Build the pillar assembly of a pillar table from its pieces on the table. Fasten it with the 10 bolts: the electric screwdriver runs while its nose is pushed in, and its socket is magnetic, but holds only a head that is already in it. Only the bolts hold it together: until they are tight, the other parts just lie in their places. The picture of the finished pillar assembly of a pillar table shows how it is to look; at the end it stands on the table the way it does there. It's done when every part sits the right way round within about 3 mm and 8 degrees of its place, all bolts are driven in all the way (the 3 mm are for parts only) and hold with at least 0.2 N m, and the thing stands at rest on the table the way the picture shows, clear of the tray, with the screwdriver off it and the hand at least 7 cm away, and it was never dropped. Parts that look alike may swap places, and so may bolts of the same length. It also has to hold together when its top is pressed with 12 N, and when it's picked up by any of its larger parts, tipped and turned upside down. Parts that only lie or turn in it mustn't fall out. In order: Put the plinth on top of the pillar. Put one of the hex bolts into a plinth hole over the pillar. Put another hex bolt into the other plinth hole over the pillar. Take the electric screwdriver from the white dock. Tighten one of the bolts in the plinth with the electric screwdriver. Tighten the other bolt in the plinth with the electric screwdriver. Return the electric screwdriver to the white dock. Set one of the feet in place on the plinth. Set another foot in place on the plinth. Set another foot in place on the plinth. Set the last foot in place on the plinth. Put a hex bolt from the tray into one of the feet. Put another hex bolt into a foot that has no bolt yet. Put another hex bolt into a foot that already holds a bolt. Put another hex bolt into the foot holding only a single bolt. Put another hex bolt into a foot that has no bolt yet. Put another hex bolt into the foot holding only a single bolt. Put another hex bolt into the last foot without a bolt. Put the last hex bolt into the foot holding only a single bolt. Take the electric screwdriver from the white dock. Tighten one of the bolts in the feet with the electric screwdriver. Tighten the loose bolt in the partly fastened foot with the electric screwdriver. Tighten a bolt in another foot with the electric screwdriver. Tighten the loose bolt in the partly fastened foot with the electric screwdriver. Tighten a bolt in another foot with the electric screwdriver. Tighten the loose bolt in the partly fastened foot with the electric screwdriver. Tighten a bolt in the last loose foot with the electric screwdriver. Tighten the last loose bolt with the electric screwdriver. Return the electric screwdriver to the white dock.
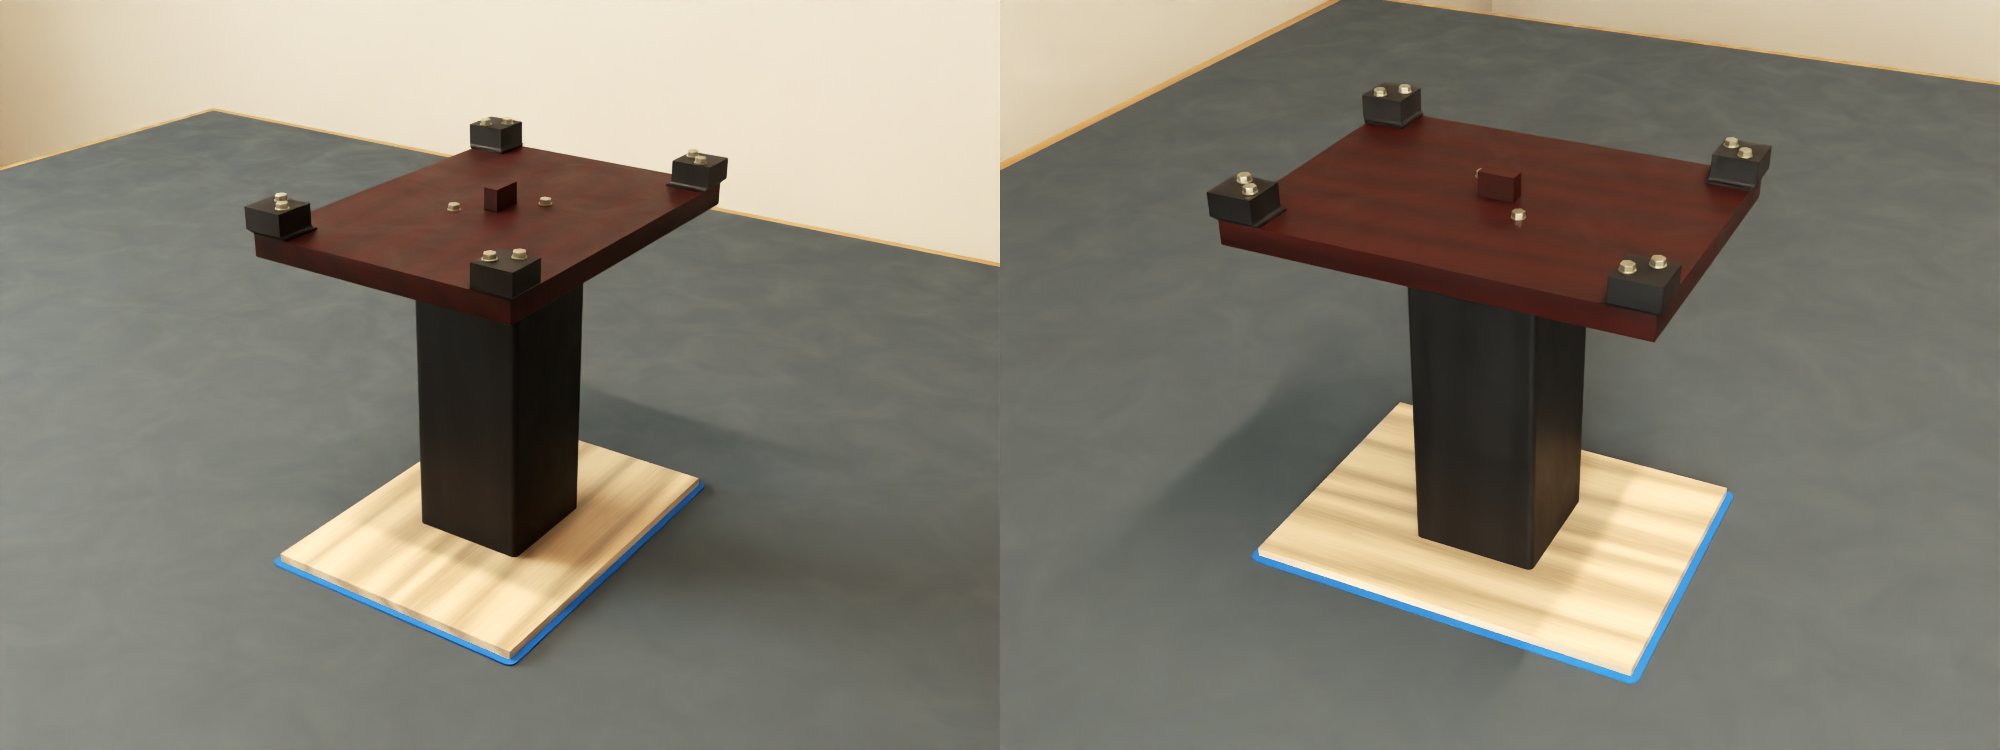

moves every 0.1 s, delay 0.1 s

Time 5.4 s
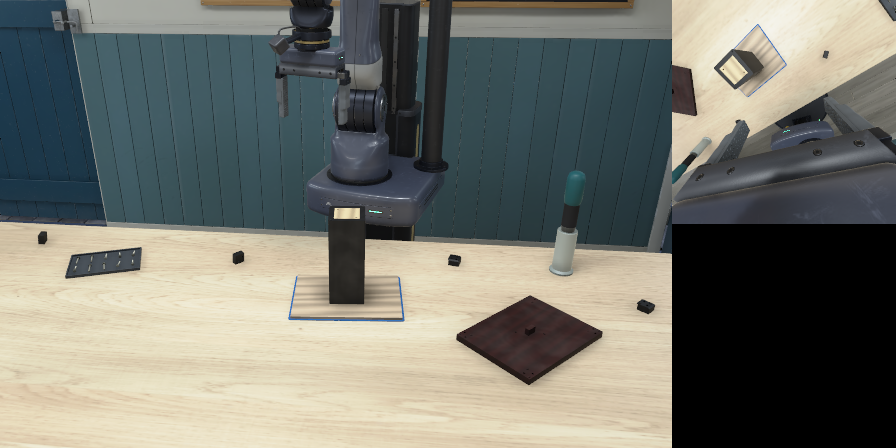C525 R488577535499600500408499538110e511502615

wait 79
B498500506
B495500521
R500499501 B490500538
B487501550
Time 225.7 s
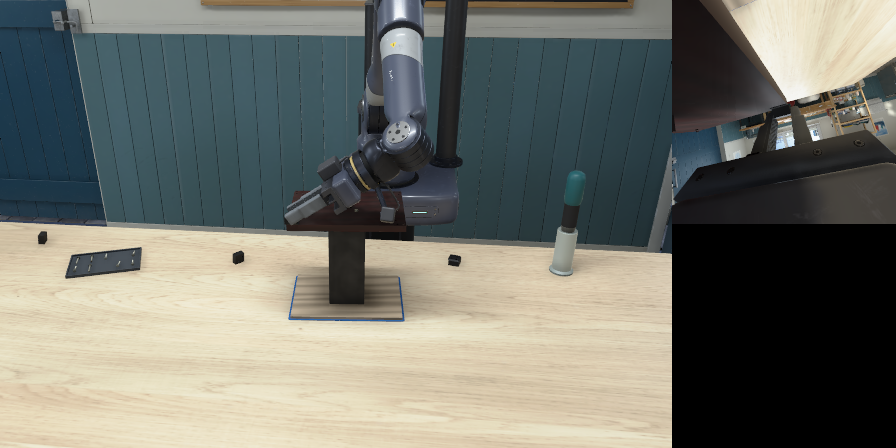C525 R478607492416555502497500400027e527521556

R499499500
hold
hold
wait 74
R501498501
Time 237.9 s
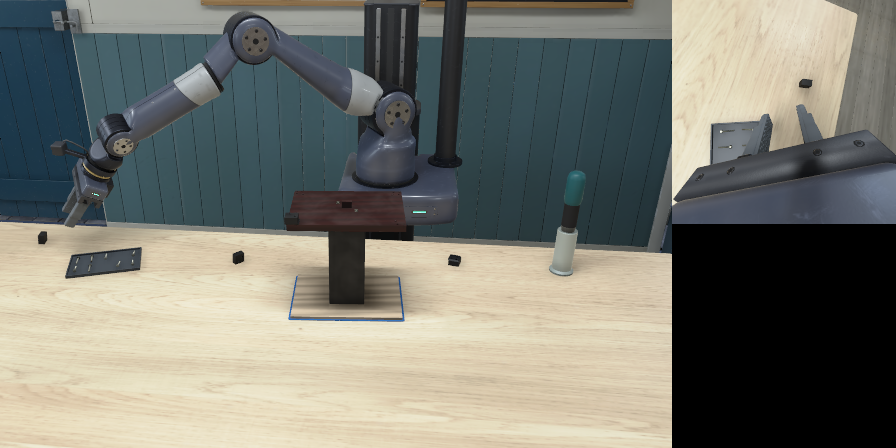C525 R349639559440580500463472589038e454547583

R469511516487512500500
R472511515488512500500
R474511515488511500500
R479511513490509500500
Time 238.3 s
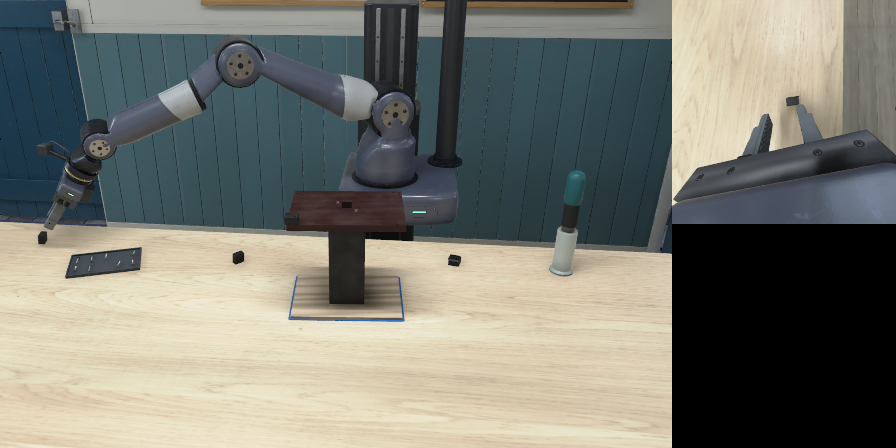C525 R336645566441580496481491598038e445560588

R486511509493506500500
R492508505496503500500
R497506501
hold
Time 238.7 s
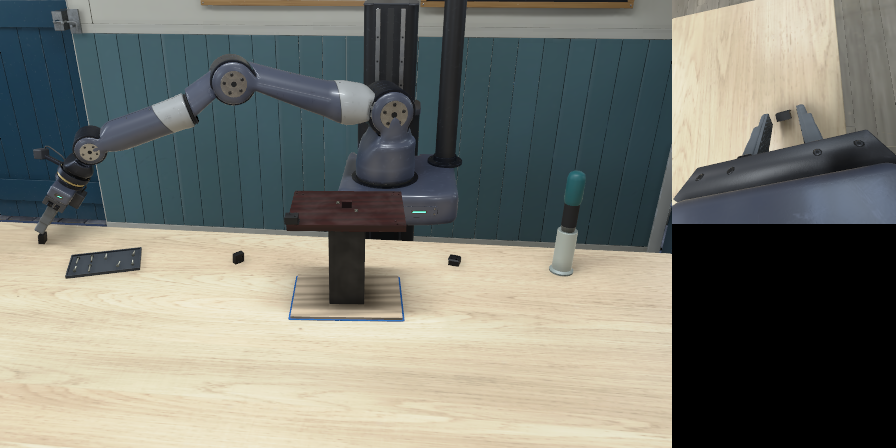C525 R330649569441580493489500599038e441570591

hold
R501499500
hold
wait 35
R501504500500501501500
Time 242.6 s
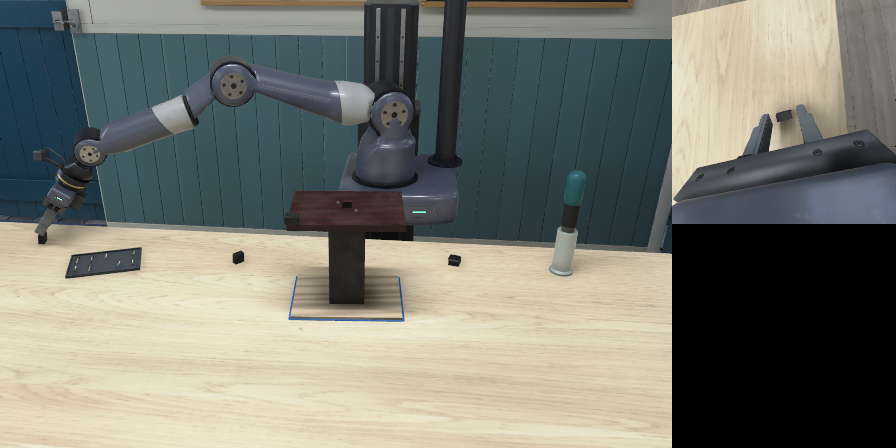C525 R330650569441580493488500599038e441571591

R502510499
R502513499
R501512500
R500509500
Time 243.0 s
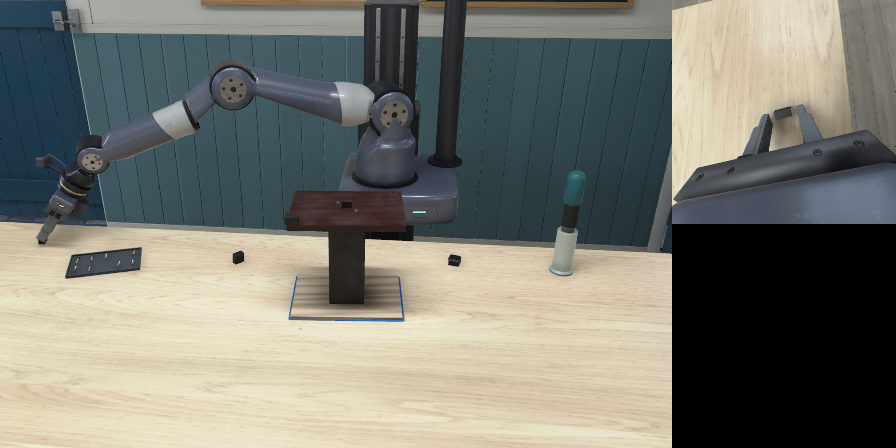C525 R330654569440580493489500599038e441573591

R500504500
hold
hold
R501499500500500500462
hold
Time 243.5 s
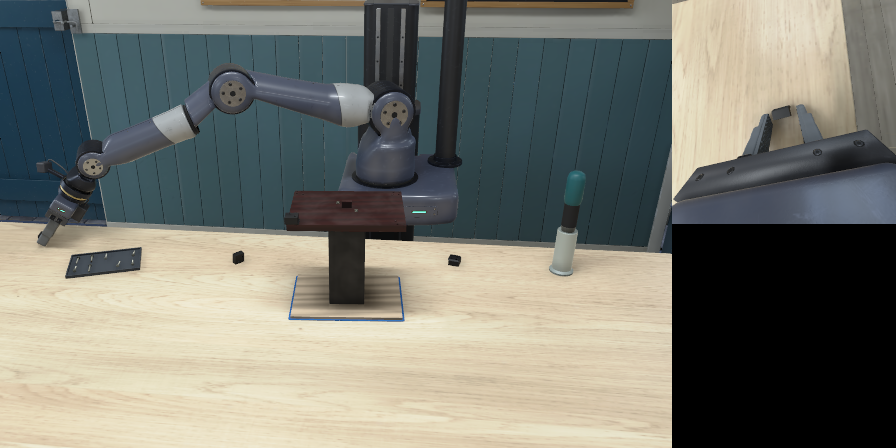C525 R330656569440580493489500599038e440575590

hold
hold
hold
hold
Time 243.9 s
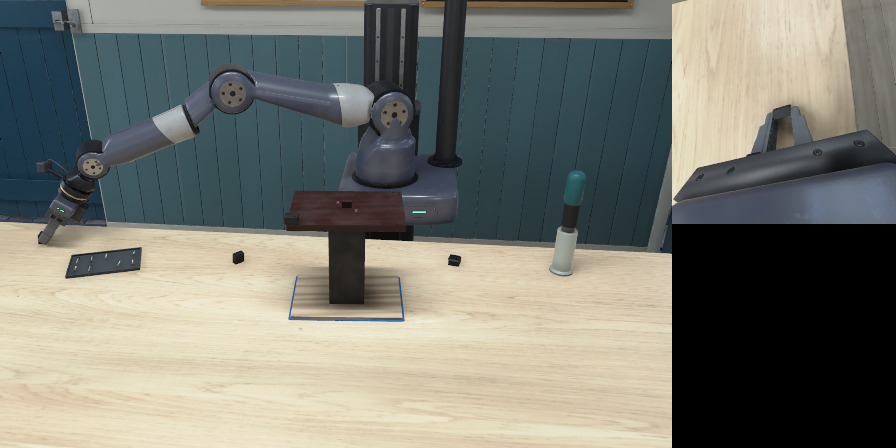C525 R330656568440580493489500599022e440575590

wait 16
R501498500
R501495500
R502489499
R504484498499501499500
R511481496497503497500
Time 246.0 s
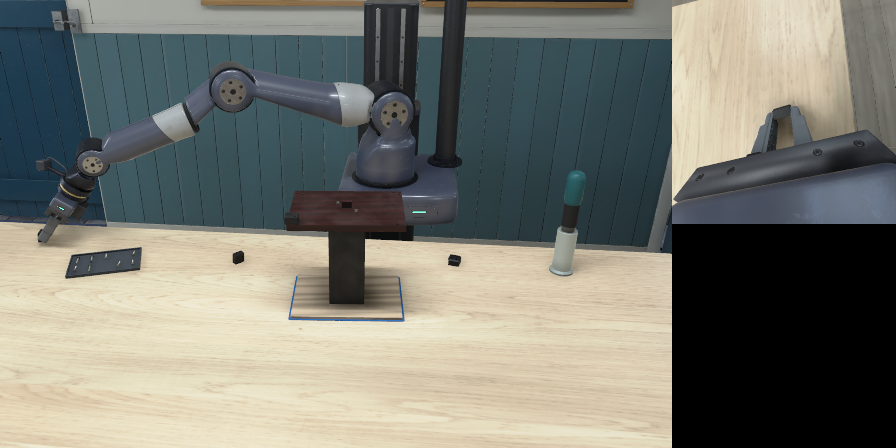C525 R330654568440580493489500599022e441573590

R519481495495505494500
R528482493493507492500
R537485491491508490500
R542485489490509489500
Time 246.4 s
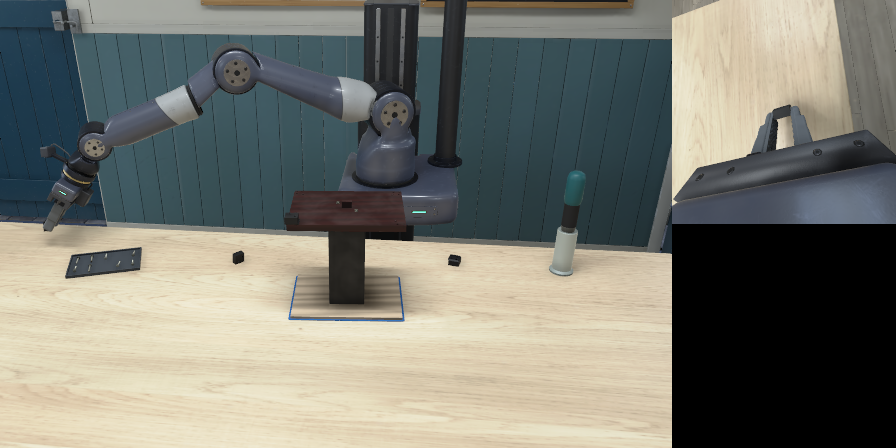C525 R338647566446584492497508600022e444562590

R544483487490510488500
R545483486490511487500
R546485485489511487500
R545486487489510488500
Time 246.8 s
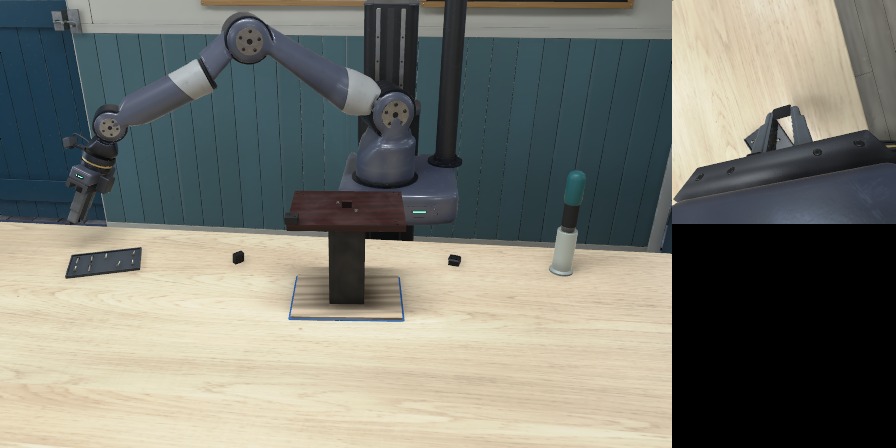C525 R357640560459590486515522596022e452546590

R546485488489510488500
R545485488489510488500
R544486488490510488500
R545485487489510488500
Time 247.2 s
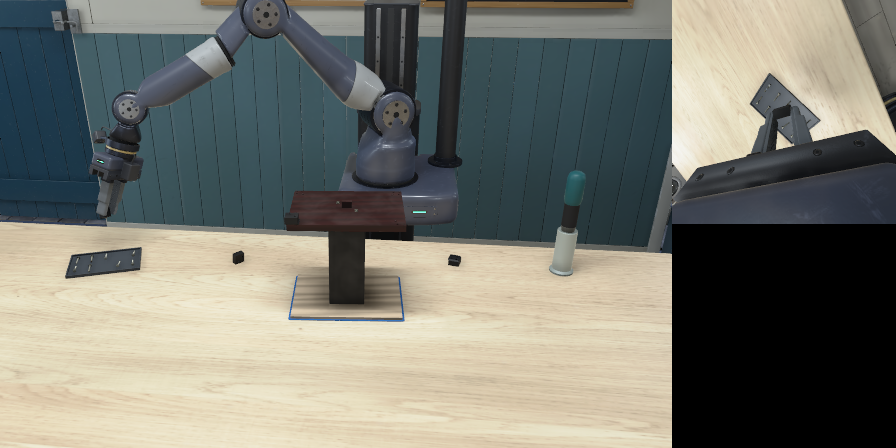C525 R376634555472593476534533588022e461534591

R545484487489510488500
R545484488489510488500
R544485488489510488500
R543486488489510488500
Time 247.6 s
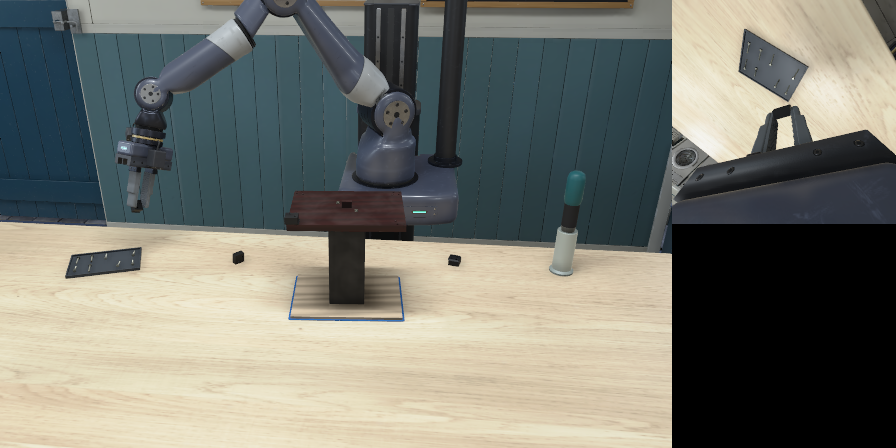C525 R396627549484592464554539575022e470524592

R543486488489510488500
R544486487489510488500
R545486486489510488500
R544487487490509488500
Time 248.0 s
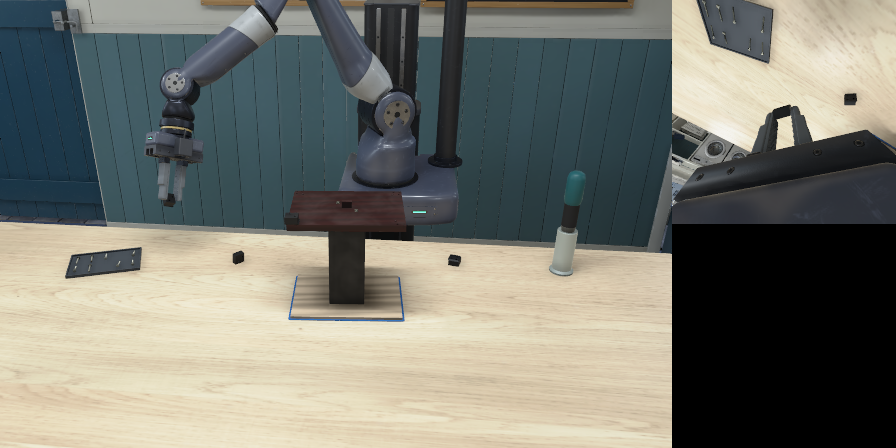C525 R415621544493587451571539559022e480516595

R545488488489510488500
R544488488489510488500
R542487489489510488500
R542486489489510489500
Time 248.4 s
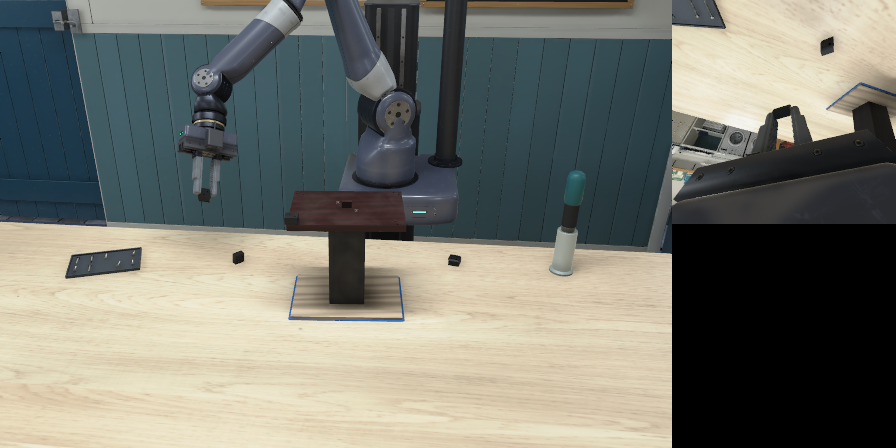C525 R434616538499579438585533540022e491510597

R544486489490510489500
R543486489490509488500
R543485489489509488500
R542485489489510488500
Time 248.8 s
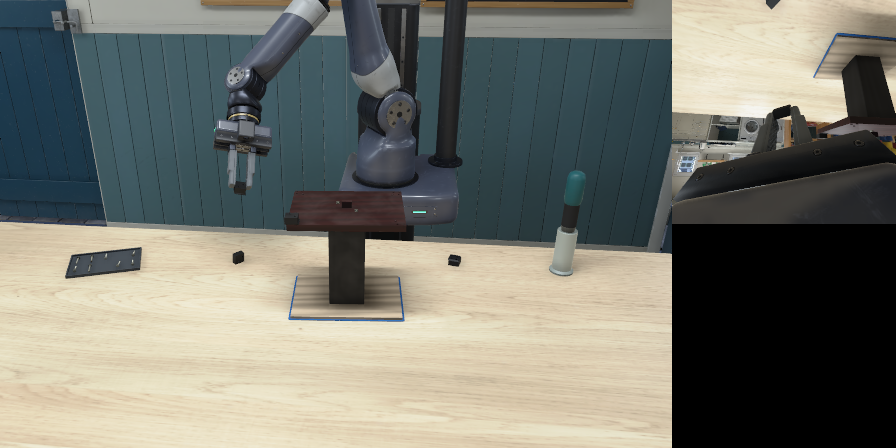C525 R453610533501568427595522522022e502506600

R543486489489510489500
R540489489490509490500
R535492490491508490500
R527497492493506492500
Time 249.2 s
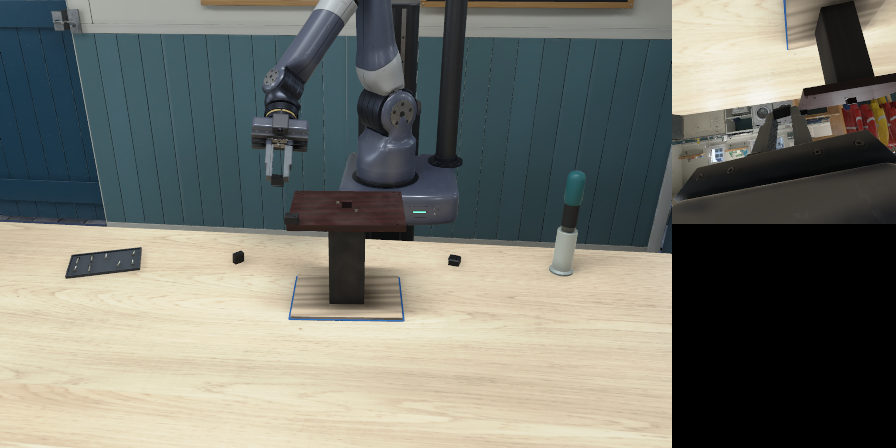C525 R472604528499555417600508504022e514503603

R518502495495504495500
R508505497
R502506498499501499500
R500504499
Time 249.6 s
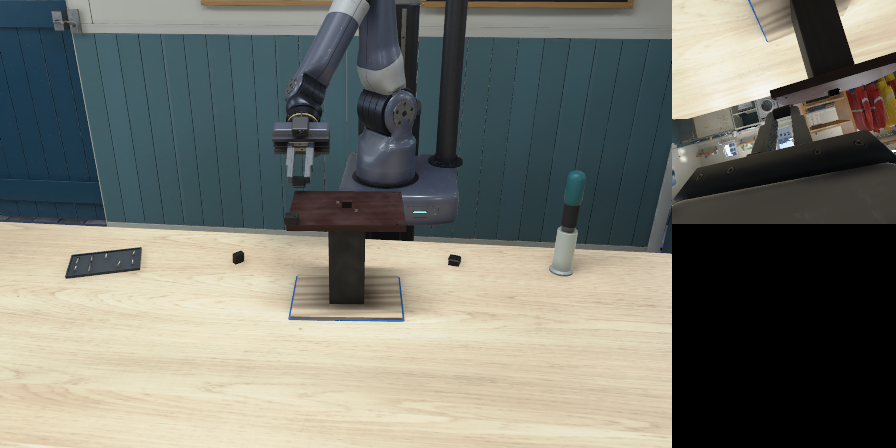C525 R481604526498549413600500497022e515503603

hold
hold
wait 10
R499500500
R499502500
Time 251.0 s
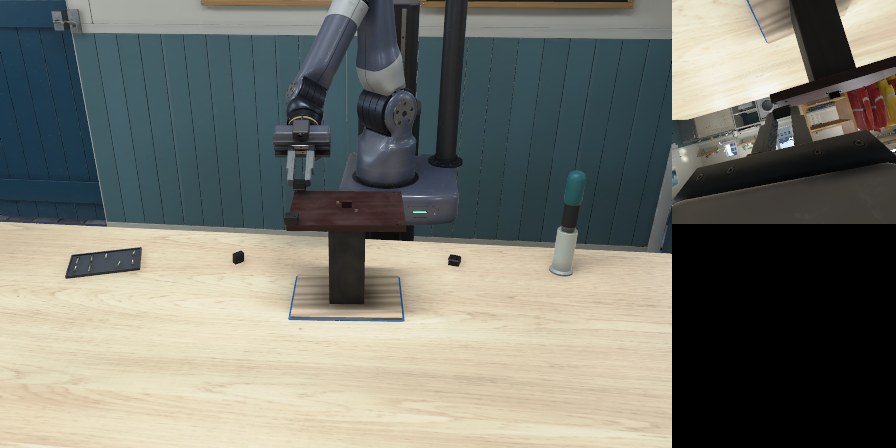C525 R481605525498548413600499497022e514503601

R499503499
R499504499
R499503499
R499503500
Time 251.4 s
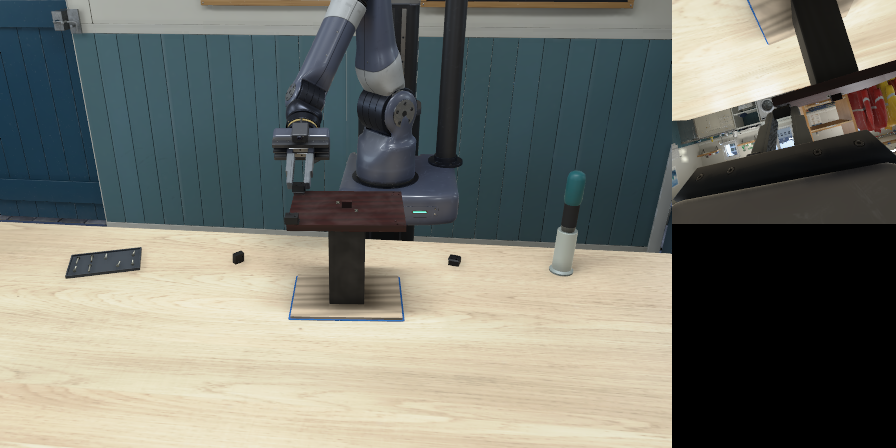C525 R480607525498548413600499497022e512503600

R500503500
hold
R499502500501500500500
hold
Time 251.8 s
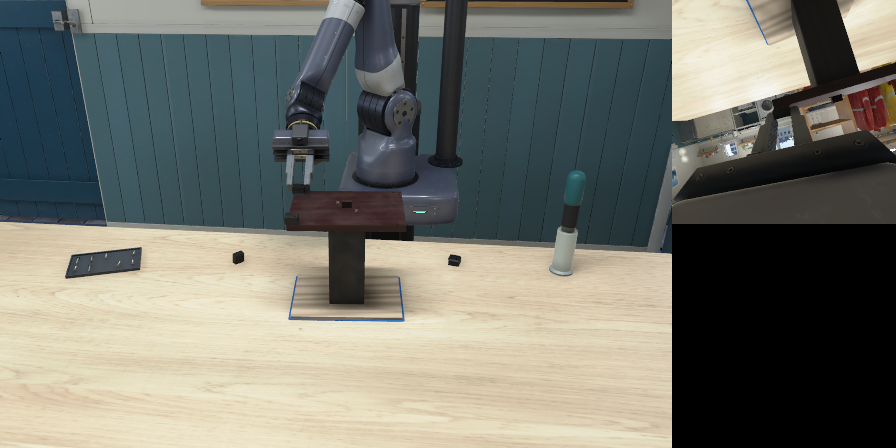C525 R480607525498548412600499497022e511504599

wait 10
R500500500
R500500500501500501514
hold
R500500500500500500500
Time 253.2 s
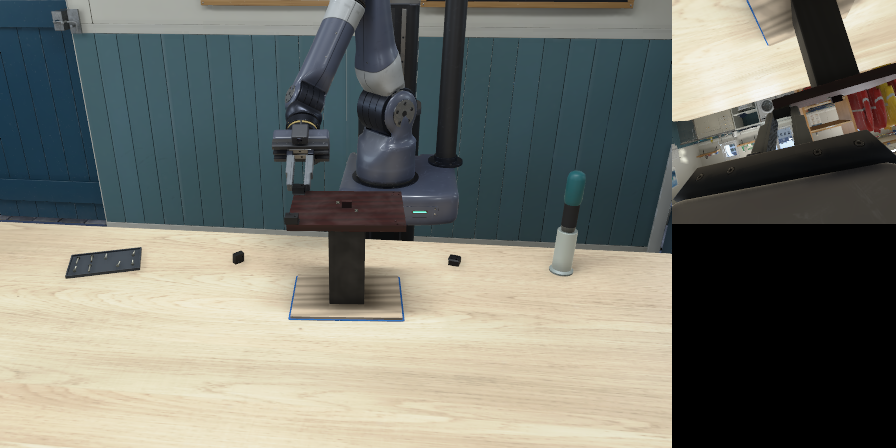C525 R480607525498549413600499497025e512504599

hold
hold
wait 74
R500498501
R500495502
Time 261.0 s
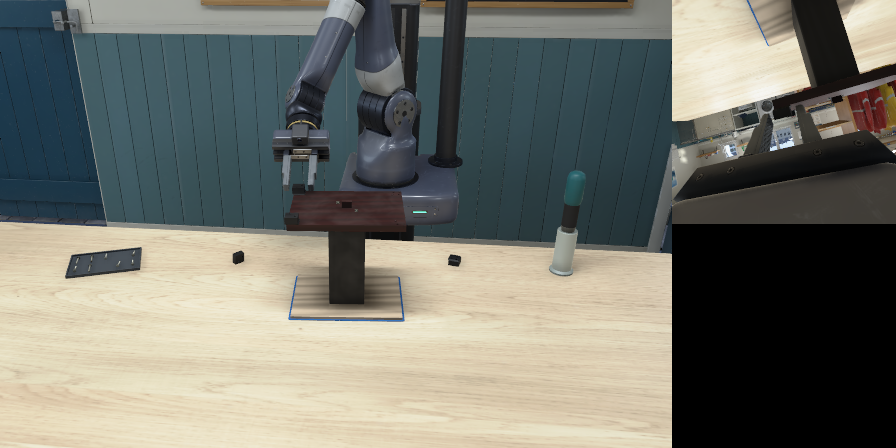C525 R480607525498549413600499497036e512504599

R500490503
R499486504
R499485503
R500486502
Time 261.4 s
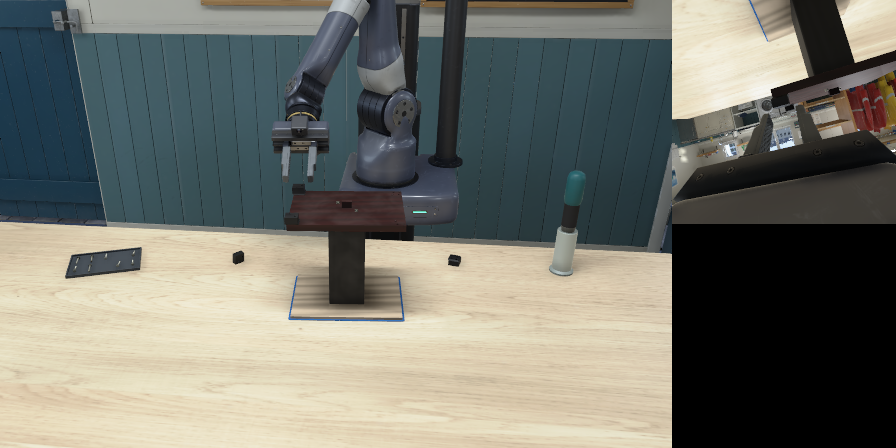C525 R480603526498549413600499497036e516503603

R500490500
R500495499
R500498498
hold
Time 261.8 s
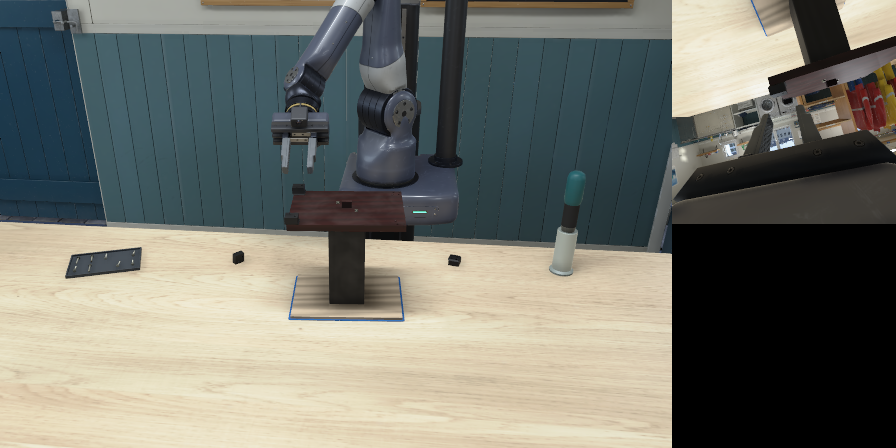C525 R480599526498549413600499497036e520502607

hold
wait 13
B500499500
B500492500
B500478500
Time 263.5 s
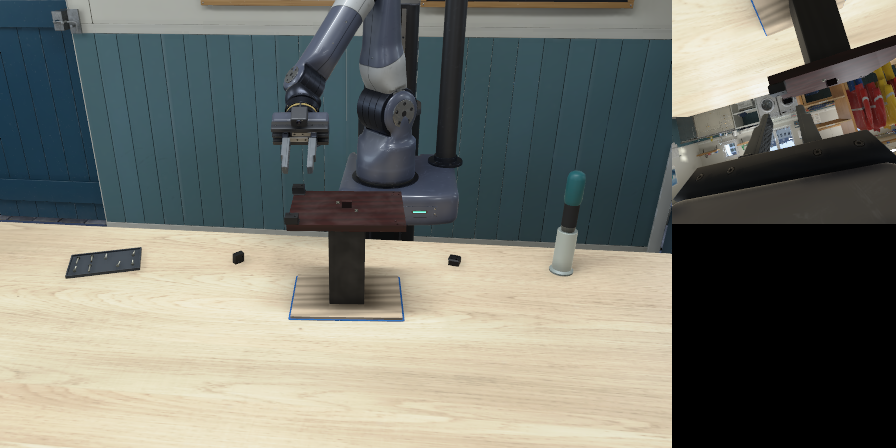C525 R480599526498549413600499497036e520502607

B500463500
B500452501
B500447501
B500446500
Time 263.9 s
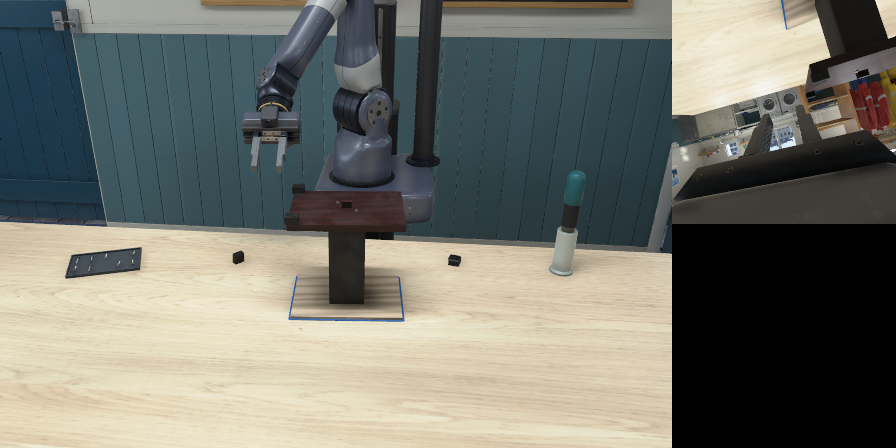C525 R462599528498549413600499497036e506502608

B500450500
B500461501
B500474501
B500489500
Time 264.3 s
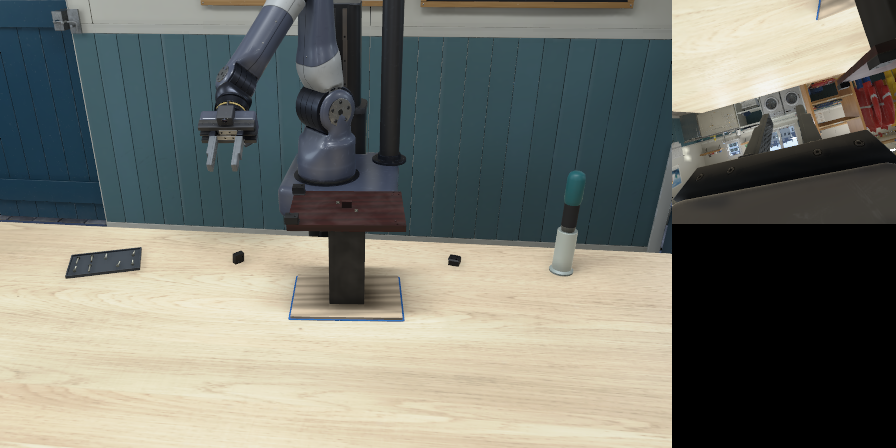C525 R443599530498549413600499497036e485502610

hold
hold
hold
hold
